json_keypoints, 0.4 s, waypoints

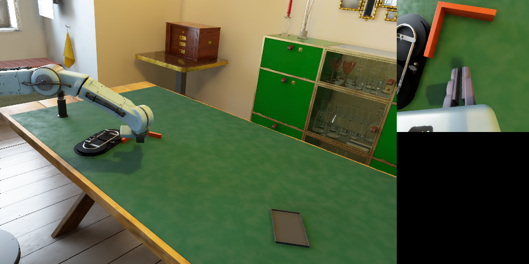R 636 -413 51, 43 48 -76, 75 -66 0, 6. Base. Camera -98 -1344 640, 69 59 -42, 67 -73 8
{"arm": {"points": [584.7, -471.4, 142.6, 626.1, -404.7, 50.9, 645.6, -421.7, 51.0]}, "base": [0.0, 0.0, 0.000]}

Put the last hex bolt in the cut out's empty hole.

{"arm": {"points": [599.5, -456.9, 166.1, 621.4, -399.0, 62.8, 639.2, -408.7, 63.2]}}
